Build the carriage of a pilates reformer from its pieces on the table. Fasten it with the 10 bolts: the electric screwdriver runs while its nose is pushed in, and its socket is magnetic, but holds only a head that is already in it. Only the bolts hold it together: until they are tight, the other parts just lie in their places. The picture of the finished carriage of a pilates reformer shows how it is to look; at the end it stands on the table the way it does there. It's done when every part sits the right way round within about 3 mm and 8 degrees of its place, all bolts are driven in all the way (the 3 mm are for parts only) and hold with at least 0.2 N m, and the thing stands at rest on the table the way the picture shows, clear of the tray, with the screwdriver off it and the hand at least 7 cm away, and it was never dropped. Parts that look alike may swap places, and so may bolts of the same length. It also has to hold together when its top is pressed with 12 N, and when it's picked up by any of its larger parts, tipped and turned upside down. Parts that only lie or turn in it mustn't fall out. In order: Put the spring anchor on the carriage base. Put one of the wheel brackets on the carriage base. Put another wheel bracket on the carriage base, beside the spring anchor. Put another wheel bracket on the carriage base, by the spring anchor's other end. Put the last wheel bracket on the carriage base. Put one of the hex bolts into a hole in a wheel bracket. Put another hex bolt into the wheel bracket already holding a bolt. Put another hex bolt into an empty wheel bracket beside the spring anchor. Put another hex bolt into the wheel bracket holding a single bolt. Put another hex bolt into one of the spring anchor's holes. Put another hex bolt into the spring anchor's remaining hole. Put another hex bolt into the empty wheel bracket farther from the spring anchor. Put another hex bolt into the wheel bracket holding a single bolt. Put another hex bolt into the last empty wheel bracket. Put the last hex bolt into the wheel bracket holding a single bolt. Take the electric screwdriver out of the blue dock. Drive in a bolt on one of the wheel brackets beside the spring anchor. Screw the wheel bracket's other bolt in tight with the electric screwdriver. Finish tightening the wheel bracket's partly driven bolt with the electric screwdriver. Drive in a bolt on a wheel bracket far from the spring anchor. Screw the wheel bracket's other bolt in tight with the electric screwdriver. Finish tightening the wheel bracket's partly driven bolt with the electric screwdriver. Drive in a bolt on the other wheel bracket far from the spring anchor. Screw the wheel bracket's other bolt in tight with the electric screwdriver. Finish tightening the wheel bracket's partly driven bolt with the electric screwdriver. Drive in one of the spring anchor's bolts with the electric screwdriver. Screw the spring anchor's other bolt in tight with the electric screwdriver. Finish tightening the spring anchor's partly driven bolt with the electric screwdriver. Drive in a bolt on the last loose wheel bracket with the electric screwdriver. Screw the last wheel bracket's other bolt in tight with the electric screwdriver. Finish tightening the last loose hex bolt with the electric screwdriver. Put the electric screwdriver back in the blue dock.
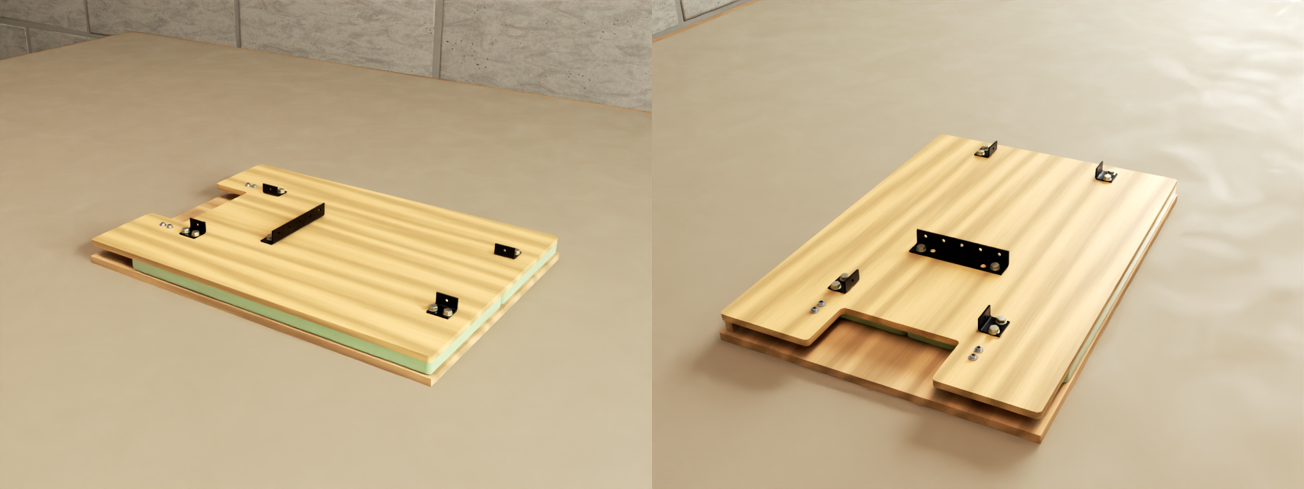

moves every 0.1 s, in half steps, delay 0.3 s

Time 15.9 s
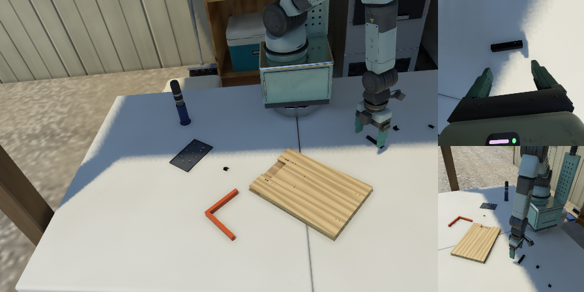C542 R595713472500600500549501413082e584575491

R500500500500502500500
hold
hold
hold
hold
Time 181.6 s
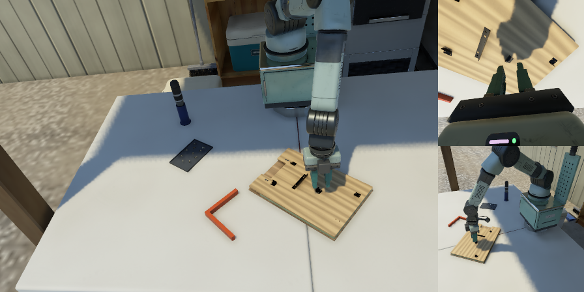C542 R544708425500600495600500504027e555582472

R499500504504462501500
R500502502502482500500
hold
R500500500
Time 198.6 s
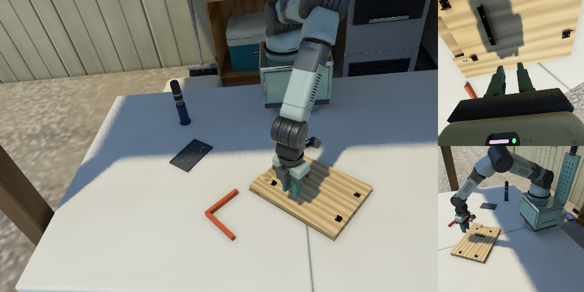C542 R520704419500600500567499426028e552588468

R419502554502506500500
R415500553500506500500
R417500552500506502500e446492508
R416500556
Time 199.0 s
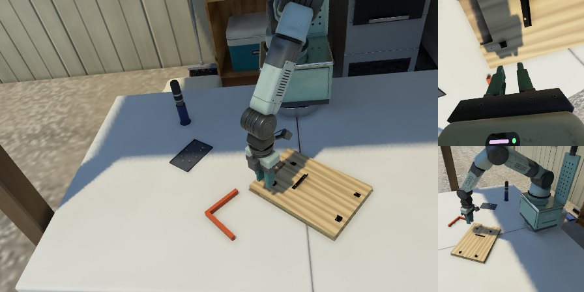C542 R499704433500600500564500423028e536582470

R419502554500504500500
R410500559500506500500
R412500557500506500500
R414500557500506500500
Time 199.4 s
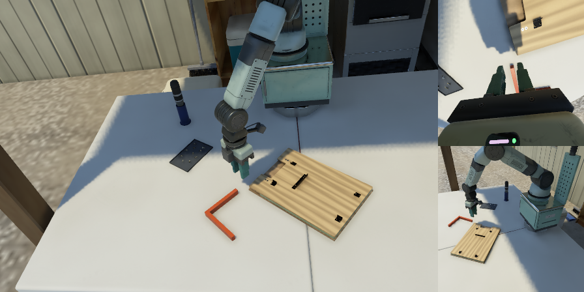C542 R483704443500600500562500421028e526581472

R417500554500506500500
R417502552502506500500e445512516
R414504555502504500500
R414504559500504500500
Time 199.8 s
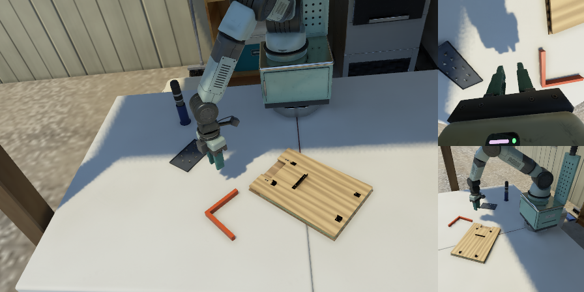C542 R461704457500600499557499418028e507580478

R416504560500506500500
R418506558500506500500
R420512556500504500500e446526524
R423518553500504500500
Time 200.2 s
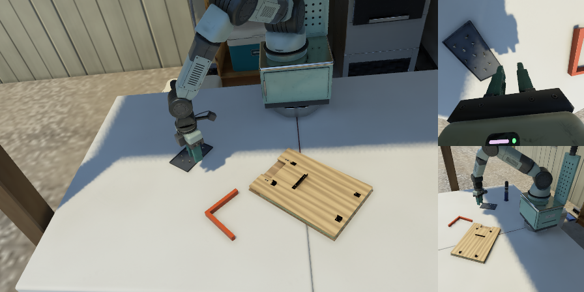C542 R443705470500600500554500416028e494583483

R446524536
R473526518
R489518506
R498506502
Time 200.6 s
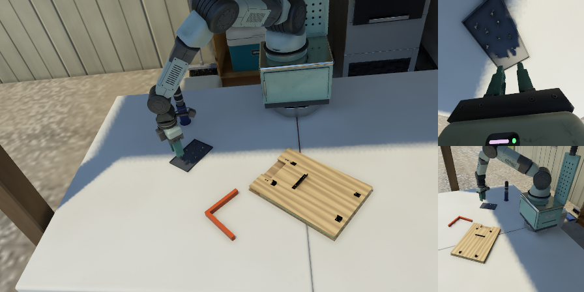C542 R427708481501600500552500415028e482590488

hold
hold
R500500500
hold
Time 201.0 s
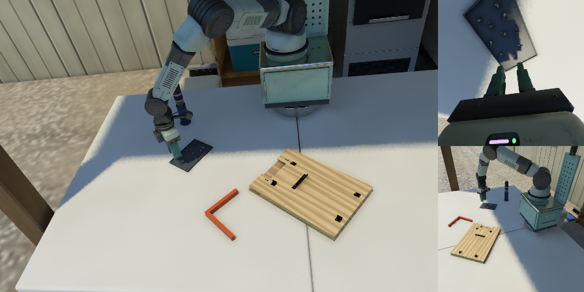C542 R426711482500600500552500415028e480592488

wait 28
R502500500500502502500
R507500507500516502500
R512500514497534504500
R514500516497544506500
R516500517499548504500
R518502517499550504500
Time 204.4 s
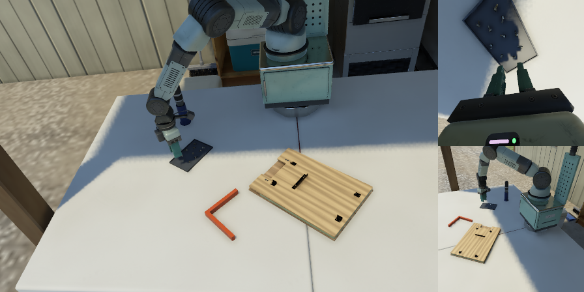C542 R427711483499600500544500410028e481591488

R517506519499548506500
R514518512499532504500
R509526505500516502500
R504518503500506500500
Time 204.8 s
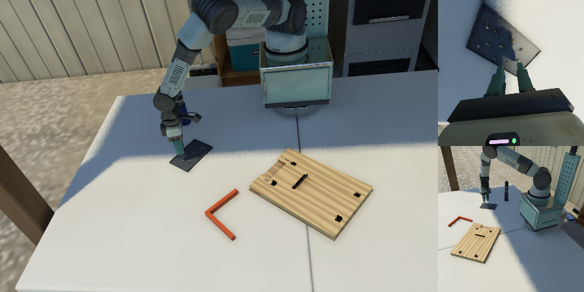C542 R431711487495600499509500400028e484589487

hold
R500500500
hold
hold
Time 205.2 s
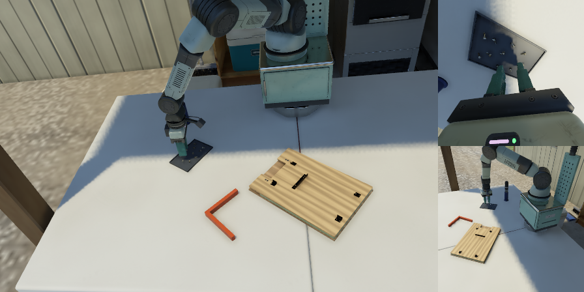C542 R432715488494600500497500400028e484590486

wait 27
R500500500500500500482
R500504502
R501508504
R501510504
R499512504
R500512502
R500512500
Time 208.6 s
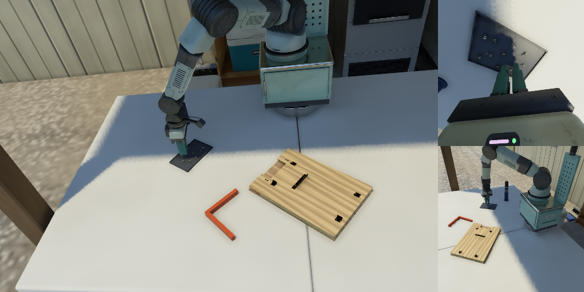C542 R432716488494600500497500400009e483591486

R500512500
R500512500
R498510500
R498508500
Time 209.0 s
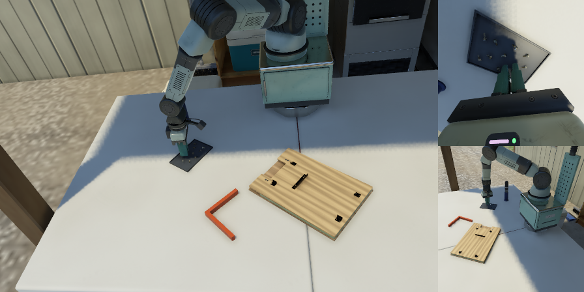C542 R432718489494600500497500400009e482592486

R500506500
R502506498
hold
R500502500
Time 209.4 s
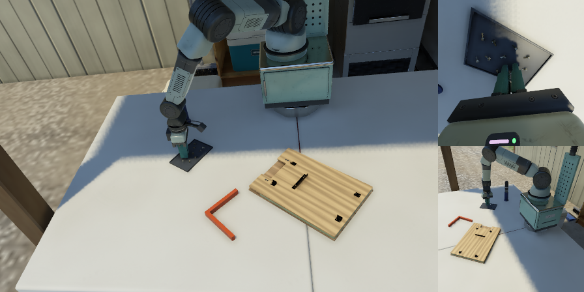C542 R432721489494600500497500400009e481594486

hold
hold
R500502500
hold
hold
hold
hold
R500504502
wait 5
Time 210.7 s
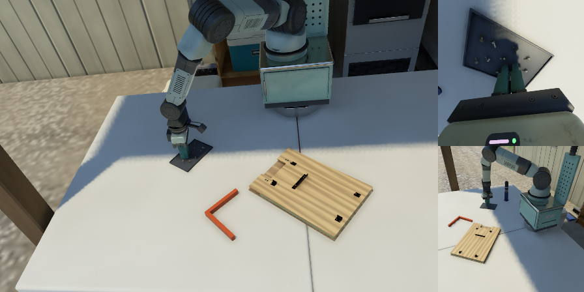C542 R432721489494600500497500400009e481595486

hold
R500504502502500500497
hold
hold
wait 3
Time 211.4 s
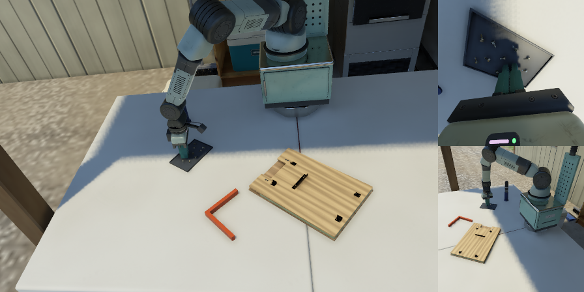C542 R432721489494600500497500400006e481595486

hold
hold
hold
hold
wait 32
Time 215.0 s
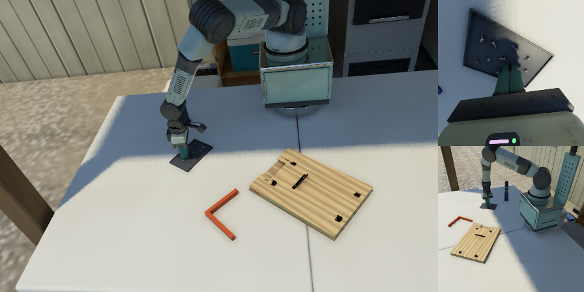C542 R432721489494600500497500400006e481595486

hold
hold
hold
hold
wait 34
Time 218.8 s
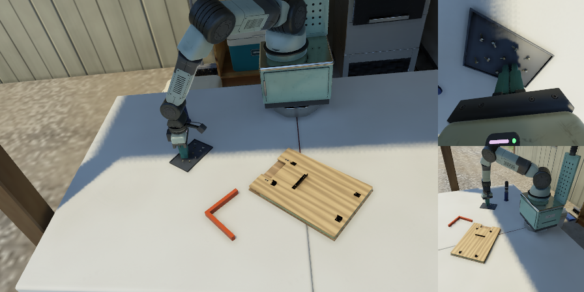C542 R432721489494600500497500400006e481595486

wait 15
R502502502
R502492502e507496497
R502478500
R500462498
R503454496499500496500
R512462490499498478500
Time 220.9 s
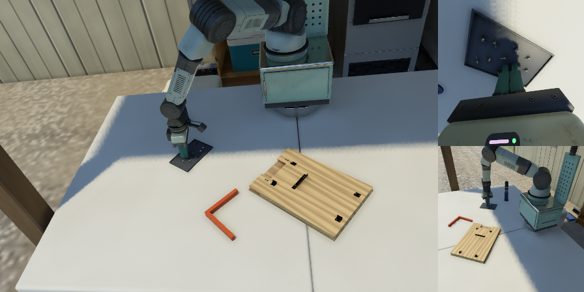C542 R432719489494600501497500400006e482593486

R525474486500494460500
R539476482502486450500
R548474477504478450500
R559476473505466454500
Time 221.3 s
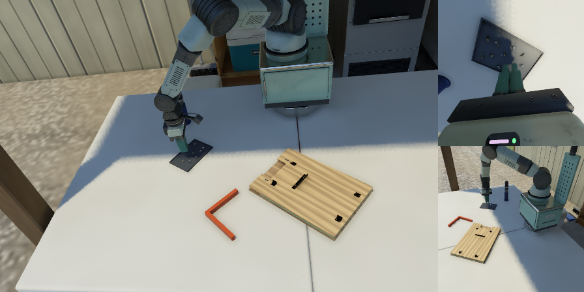C542 R434712487505600500499500400006e484590486

R566478468506456460500e509528479
R566480464509448467500
R565484462510444473500
R565486460512442478500
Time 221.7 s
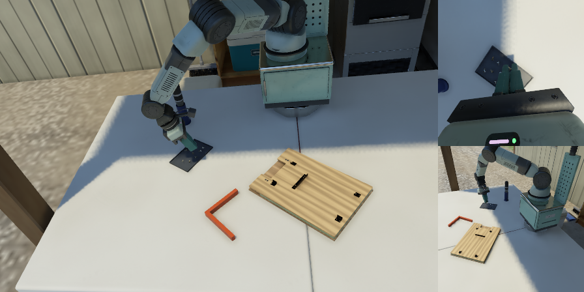C542 R448706481541590511524500403006e482596484

R566486456513438482500
R563490457512438486500
R559494461512440488500
R558496463512438490500
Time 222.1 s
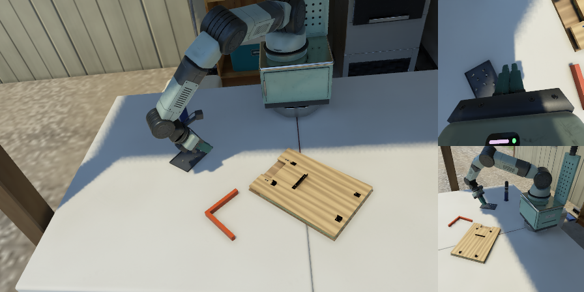C542 R462702472545580539565501424006e491601476

R552498466511438494500
R553496462511438496500
R551496457510440498500e586516469
R552498455510440500500
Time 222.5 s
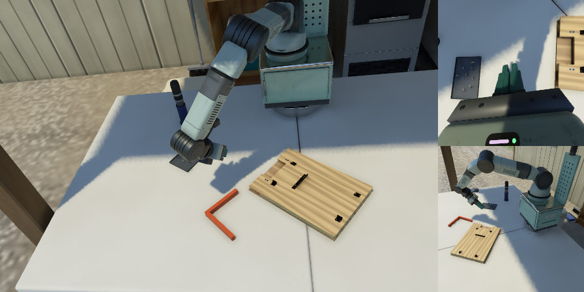C542 R475701464526573563593500462006e506605467

R558498452510438500500
R556498450510440502500
R557500448508438501500
R552500451508440501500
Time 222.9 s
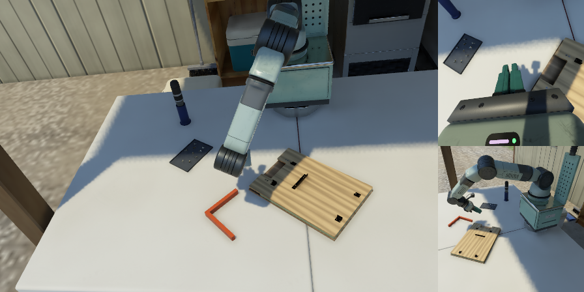C542 R487700454494567574600500508006e525607461

R556498450508438503500
R553498448505438505500
R548496449503440505500
R548496449503442505500
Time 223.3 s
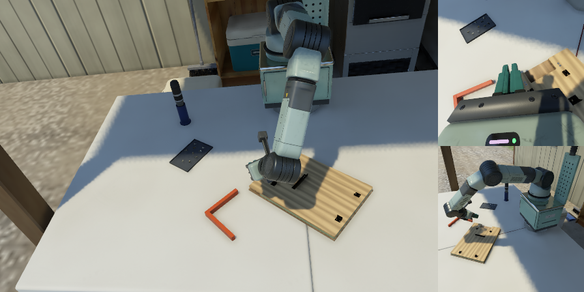C542 R497700444463563569588500548006e540609460

R550496449503442505500
R554498450503440505500
R559498446501438504500
R557498446501440504500e574494530
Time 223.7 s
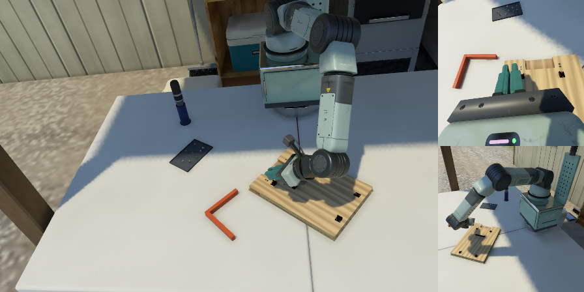C542 R510699431432559543553500585006e562608464

R557498444501440504500
R560500443499440504500
R562502441499442504500
R566506439499442504500
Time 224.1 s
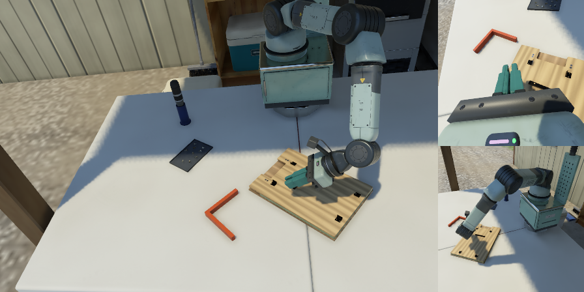C542 R521699421418556513515500599006e574607468

R568508438497440504500
R572510438497440504500
R574514441497442504500
R576522439498446502500
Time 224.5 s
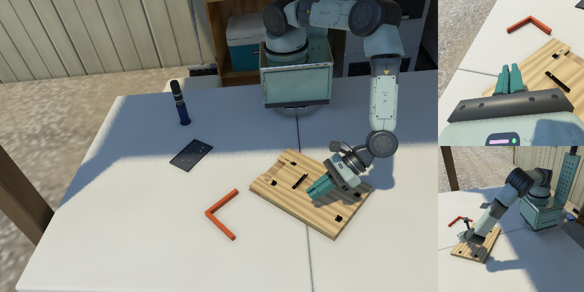C542 R537700406421553470465500594006e589607477

R572528442498454500500
R549534461498472500500
R523534483
R505522495
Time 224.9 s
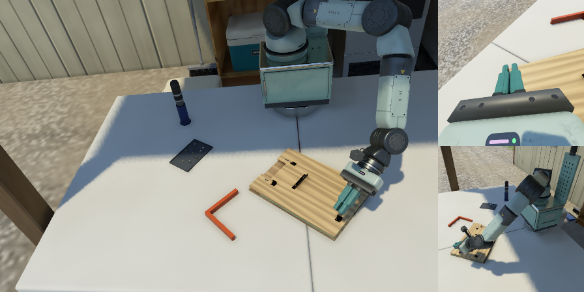C542 R553704393438551441431500572006e599614482

hold
hold
hold
hold
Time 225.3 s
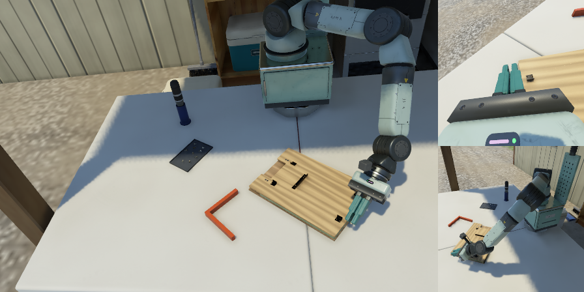C542 R556709390440551438428500569006e599619482

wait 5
R493500509
R481500519
R476504523
R477506521
R483508516
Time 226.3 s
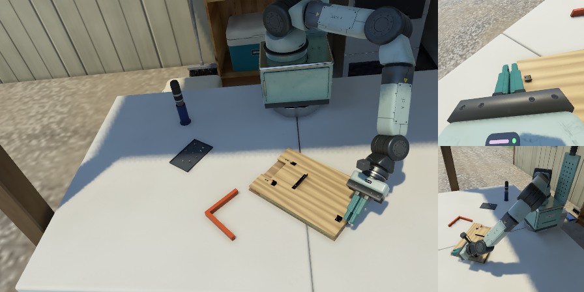C542 R555709392441551438428500569006e600620483

R493512509
R495512503
R498508500
R498506500
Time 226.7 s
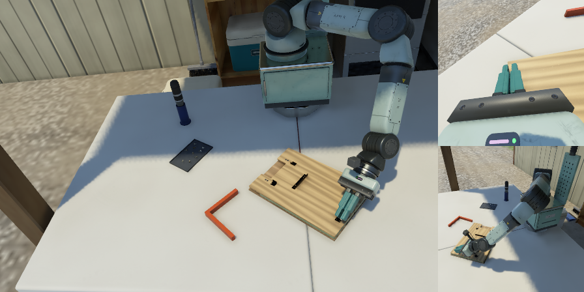C542 R551711396441551438428501569006e603622486

R500506500
R500504500
hold
hold
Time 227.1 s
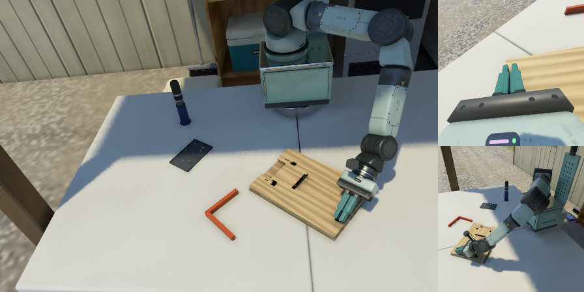C542 R550712396440551438428500569006e603623485

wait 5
R498504500
hold
R502502498
R502502500
R501502504
R499502506
R498502502
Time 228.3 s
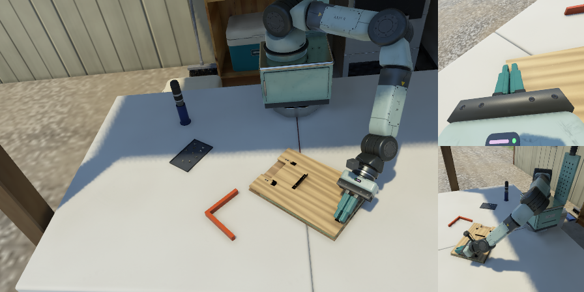C542 R551712396440551438428500569006e603623485

R496502499
R498502498
R503500496
R504498499
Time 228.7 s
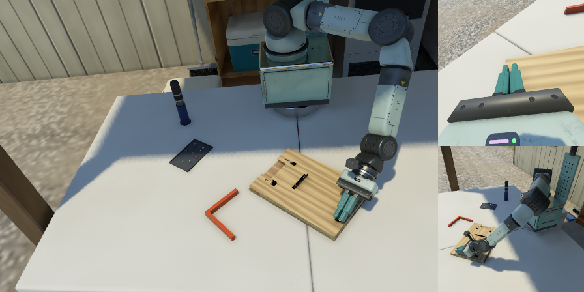C542 R550713396441551438428501569006e603623486

R502498502
R497498504
R496498501
R496500497
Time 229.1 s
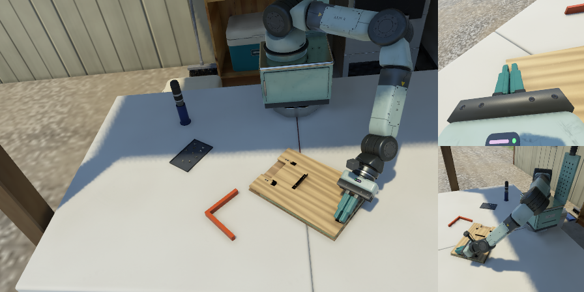C542 R551713396440551438428500569006e603623485

hold
R500500498
hold
R500500500
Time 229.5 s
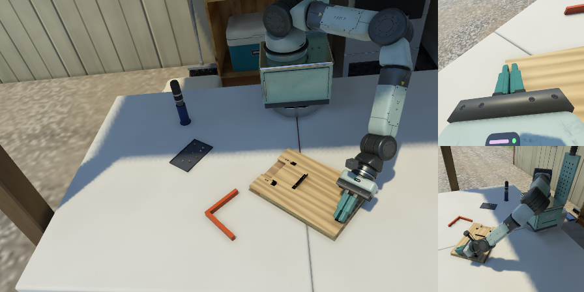C542 R550712396441551438428500569006e603623486

hold
R500502502
hold
R498502500
hold
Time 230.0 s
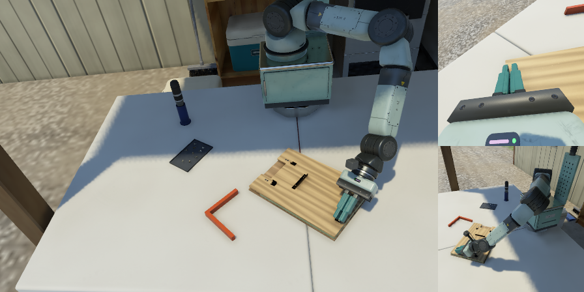C542 R550712396441551438428500569006e603623485

hold
hold
hold
hold
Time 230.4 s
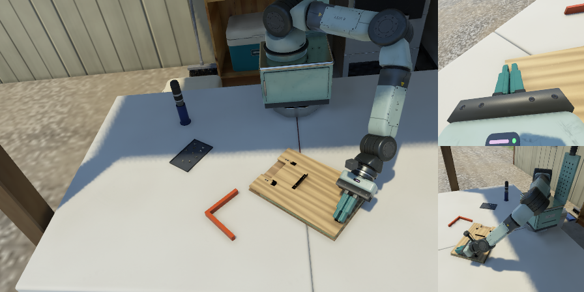C542 R550713396441551438428500569006e603623485

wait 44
R502502500
hold
hold
R500502500500500500503
hold
hold
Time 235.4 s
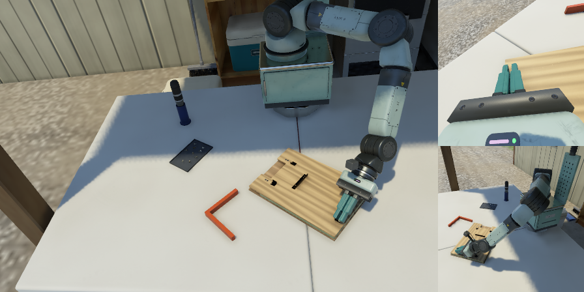C542 R550713396440551438428500569006e603624485

R500496500
R500490502
R500478500
R500466500500500500520
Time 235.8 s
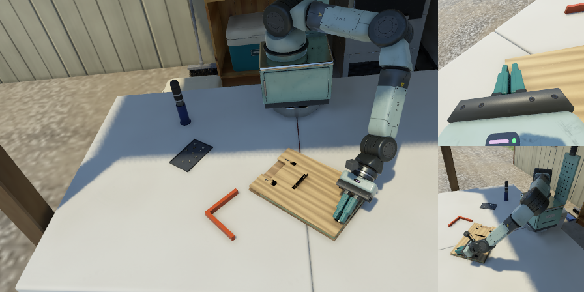C542 R550713396440551438428500569009e603624485

R498466502504500499500
R493474505509500493500
R490486513517504482500
R487498520529510470500
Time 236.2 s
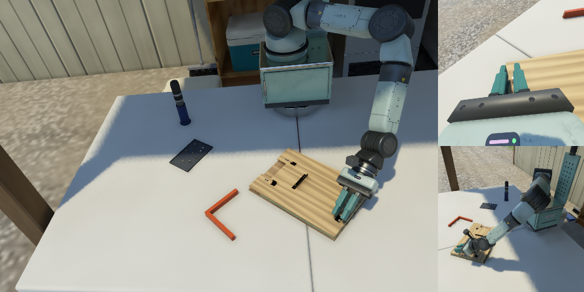C542 R550709396441551438428500569023e603620486

R480500527532520464500
R470498534530532464500
R462494539526544466500
R459494542519552471500
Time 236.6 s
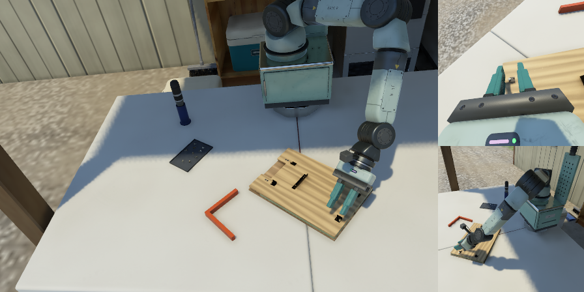C542 R548705399446566448430500572029e592604480

R456496548515560472500
R456498548510564475500
R454496546505568479500
R456500548501568480500
